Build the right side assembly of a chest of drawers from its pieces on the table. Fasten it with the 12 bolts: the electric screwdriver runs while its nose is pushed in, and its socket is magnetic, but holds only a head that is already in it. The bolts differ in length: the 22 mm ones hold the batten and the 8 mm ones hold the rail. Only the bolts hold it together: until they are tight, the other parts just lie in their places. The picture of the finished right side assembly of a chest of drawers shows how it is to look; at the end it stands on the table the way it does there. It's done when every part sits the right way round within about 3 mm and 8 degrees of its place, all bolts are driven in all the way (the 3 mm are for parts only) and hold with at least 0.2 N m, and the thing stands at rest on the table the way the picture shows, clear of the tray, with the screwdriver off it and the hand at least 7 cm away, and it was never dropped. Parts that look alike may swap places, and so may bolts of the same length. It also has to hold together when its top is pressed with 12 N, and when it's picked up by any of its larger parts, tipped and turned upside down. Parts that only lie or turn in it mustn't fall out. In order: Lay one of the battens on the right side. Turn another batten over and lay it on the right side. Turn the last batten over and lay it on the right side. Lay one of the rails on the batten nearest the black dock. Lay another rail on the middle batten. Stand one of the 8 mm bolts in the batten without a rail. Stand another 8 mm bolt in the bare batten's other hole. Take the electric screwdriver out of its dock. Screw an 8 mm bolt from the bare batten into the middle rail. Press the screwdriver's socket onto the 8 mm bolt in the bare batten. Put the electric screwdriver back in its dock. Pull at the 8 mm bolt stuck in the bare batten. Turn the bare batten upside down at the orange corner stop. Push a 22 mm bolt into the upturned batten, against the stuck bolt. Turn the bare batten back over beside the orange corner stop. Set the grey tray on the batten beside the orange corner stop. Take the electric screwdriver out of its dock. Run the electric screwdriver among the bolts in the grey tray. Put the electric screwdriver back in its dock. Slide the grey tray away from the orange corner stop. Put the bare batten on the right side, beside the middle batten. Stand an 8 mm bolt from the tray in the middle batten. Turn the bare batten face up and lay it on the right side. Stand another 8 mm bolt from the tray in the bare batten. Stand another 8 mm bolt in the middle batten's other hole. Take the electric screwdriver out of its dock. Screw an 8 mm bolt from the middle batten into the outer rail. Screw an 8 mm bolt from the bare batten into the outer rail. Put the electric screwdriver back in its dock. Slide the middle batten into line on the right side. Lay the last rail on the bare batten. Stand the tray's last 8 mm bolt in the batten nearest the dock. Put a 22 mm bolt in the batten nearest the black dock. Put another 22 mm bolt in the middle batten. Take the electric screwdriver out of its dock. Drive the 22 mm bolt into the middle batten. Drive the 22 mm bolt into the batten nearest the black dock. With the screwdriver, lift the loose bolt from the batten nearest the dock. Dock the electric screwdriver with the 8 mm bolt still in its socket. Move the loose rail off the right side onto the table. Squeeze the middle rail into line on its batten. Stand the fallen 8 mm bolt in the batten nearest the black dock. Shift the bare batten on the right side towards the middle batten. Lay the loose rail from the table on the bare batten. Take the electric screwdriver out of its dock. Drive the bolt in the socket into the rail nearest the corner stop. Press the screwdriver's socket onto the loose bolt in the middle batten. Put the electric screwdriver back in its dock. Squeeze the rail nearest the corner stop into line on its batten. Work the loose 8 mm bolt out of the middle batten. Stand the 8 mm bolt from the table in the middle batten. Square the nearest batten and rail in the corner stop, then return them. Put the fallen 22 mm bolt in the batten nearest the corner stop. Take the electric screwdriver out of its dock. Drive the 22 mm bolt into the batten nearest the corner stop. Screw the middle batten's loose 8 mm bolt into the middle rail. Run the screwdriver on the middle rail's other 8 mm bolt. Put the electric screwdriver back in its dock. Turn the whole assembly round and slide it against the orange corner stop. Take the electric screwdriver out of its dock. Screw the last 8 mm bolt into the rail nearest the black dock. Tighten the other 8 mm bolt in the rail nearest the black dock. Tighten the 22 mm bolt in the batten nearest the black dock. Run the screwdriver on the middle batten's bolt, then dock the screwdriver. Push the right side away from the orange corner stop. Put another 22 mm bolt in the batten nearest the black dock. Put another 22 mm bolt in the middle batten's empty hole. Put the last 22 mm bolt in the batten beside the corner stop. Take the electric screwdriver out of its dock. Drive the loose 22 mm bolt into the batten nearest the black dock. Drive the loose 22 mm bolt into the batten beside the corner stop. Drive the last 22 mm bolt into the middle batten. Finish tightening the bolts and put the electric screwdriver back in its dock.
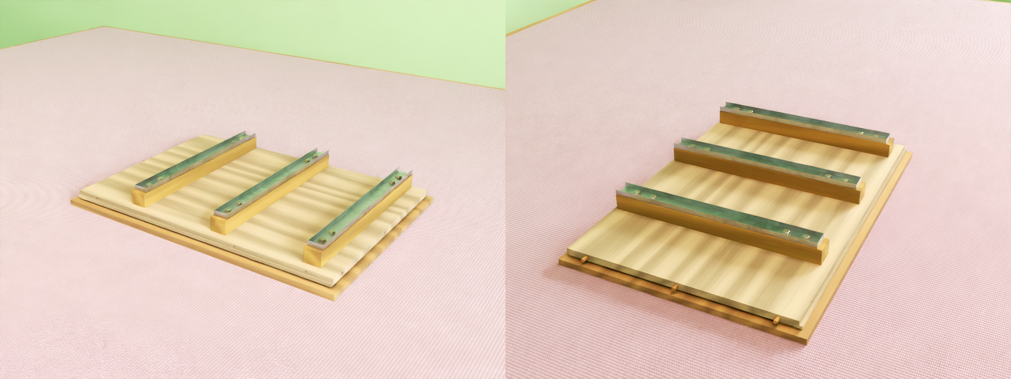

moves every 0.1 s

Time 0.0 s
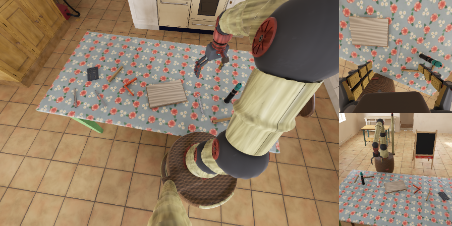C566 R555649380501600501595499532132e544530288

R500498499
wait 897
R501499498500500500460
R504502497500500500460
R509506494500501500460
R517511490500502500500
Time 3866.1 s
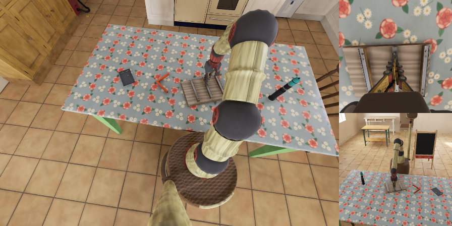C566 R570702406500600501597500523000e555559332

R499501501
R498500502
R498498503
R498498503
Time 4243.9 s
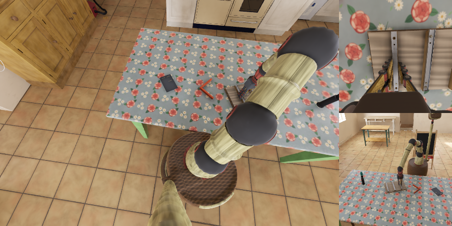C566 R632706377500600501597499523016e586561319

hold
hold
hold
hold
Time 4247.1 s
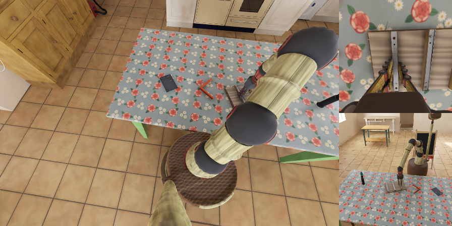C566 R632706377500600501597499523016e586561319

hold
hold
hold
hold
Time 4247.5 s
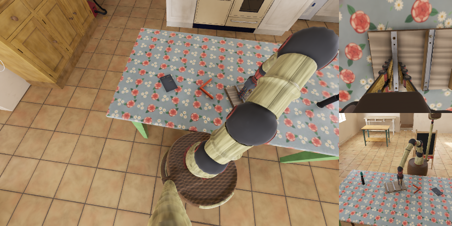C566 R632706377500600501597499523016e586561319

hold
hold
hold
hold
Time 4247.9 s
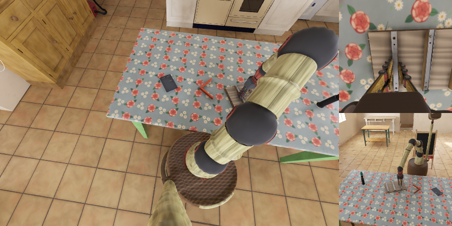C566 R632706377500600501597499523016e586561319

hold
hold
hold
hold
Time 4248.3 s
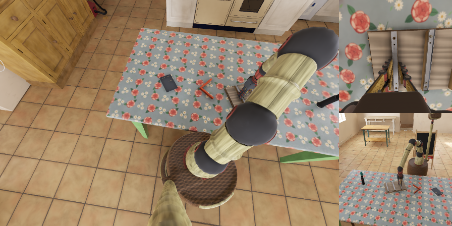C566 R632706377500600501597499523016e586561319

hold
hold
R500500499500500500514
hold
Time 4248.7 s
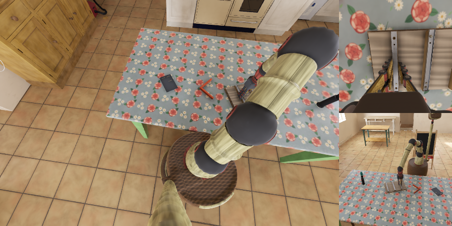C566 R632706377500600501597499523016e586561319

hold
hold
hold
hold
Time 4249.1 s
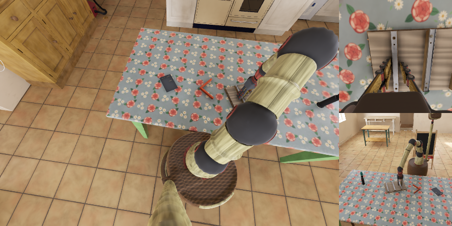C566 R632707377500600501597500523031e586561319

R499497499
hold
hold
hold
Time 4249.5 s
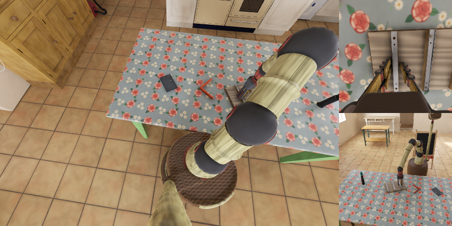C566 R632707377500600501597499523030e586561319

hold
hold
R499497499
R499496499
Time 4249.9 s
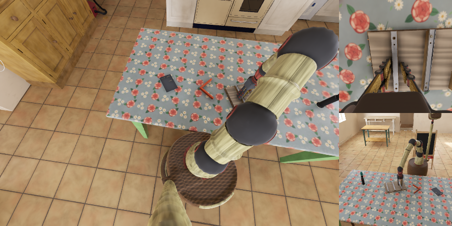C566 R632707377500600501597499523030e586561319

R499493498
R499491498
R499488498
R499487499
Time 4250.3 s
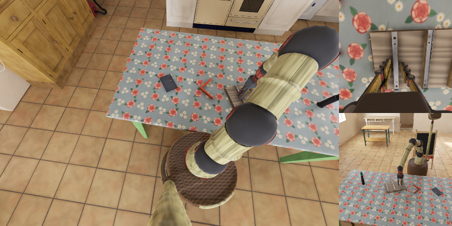C566 R631704376500600501597499523030e585559318

R500486499
R500488499
R500491499
R499494499
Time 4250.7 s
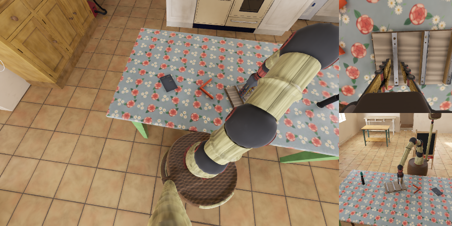C566 R632699376500600501597499523030e584557316

R499496499
R499497499
hold
hold
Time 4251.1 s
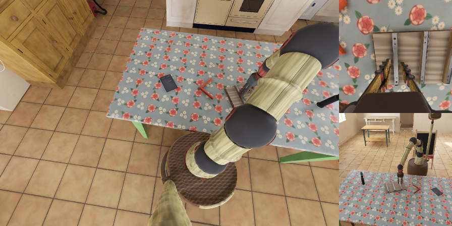C566 R631699376500600501597499523030e584557316

hold
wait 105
R499497499
R497494500501500500503
R490491501501501500503
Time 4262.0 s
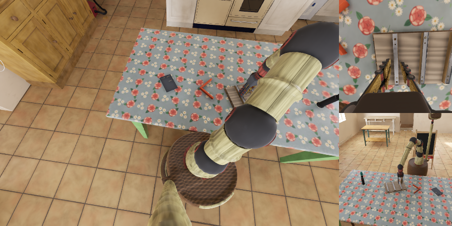C566 R631698377500600502597499523030e583556316

R482490501500502500503
R470491503500504500503
R460493506500505500503
R452495508500506500496
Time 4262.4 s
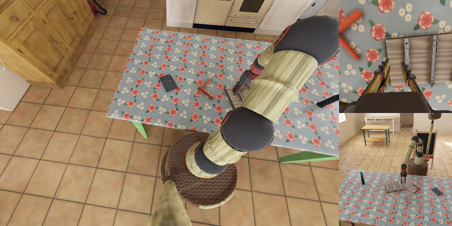C566 R619695379501600502598499517033e576553315

R448496508499507500500
R446496507500508500500
R446496507500508501505
R446496507500507501500
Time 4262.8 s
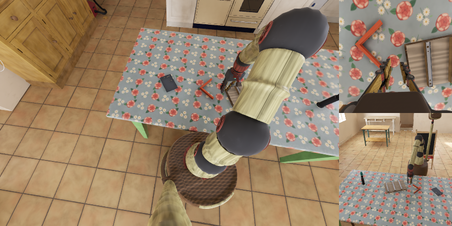C566 R594694382502600501600498505028e565549315

R446496508500507501500
R445497509500507501500
R444496509500508501500
R444496509500508501500
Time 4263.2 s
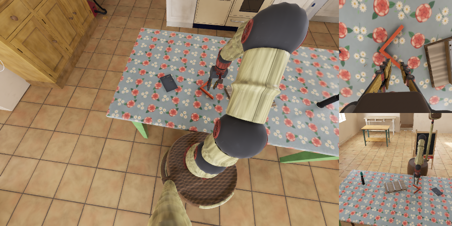C566 R571693386502600501600498494028e555547315

R444496509500507501500
R447498508500507502500
R450499507500507502500
R458501505500506501500
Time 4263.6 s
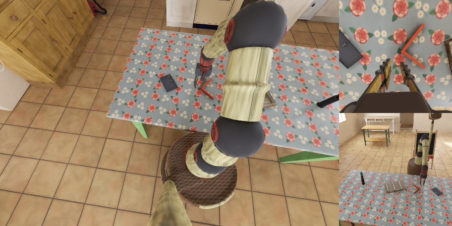C566 R552693390501600501599499485028e545547317

R467502505500504501500
R479503503
R490503502501501501500
R497502500
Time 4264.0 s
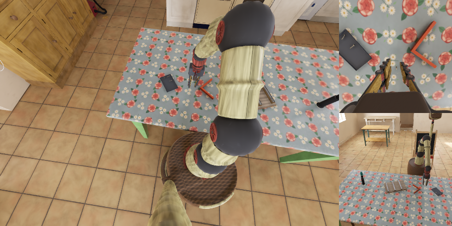C566 R542695391501600501598499481028e541548319

hold
R500498500500500501500
hold
hold
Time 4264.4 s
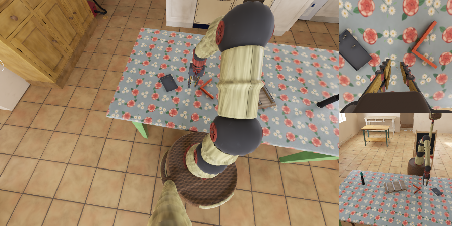C566 R541695391500600501598500481028e541549319

hold
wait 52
R500499498500499500500
R500500497500496500500
R499501496500492500500
